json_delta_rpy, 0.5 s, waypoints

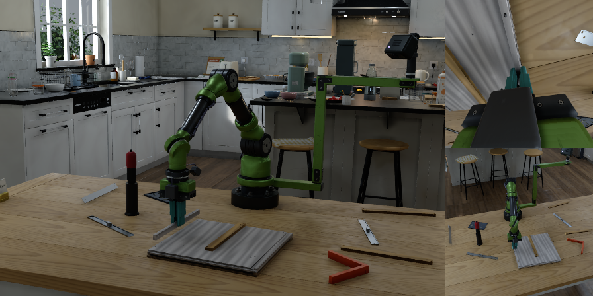R 449 -110 815, -1 1 -100, -9 -100 -1, 8. Camera 1947 514 1327, -93 -31 -18, -31 95 2

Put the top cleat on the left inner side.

{"arm": {"position": {"x": 1.0, "y": -0.1, "z": -13.5}, "grip": 0.00}}
